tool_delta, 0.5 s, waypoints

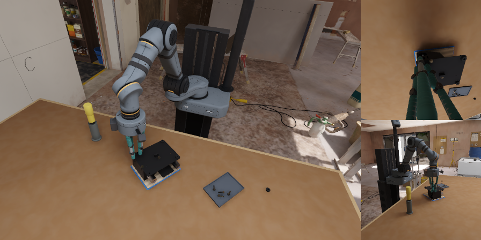R -139 609 523, 1 100 0, 25 0 97, 23. Base. Camera 704, 5 63 78, 100 -8 0

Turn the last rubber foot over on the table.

R498500491500500500501 B500500500
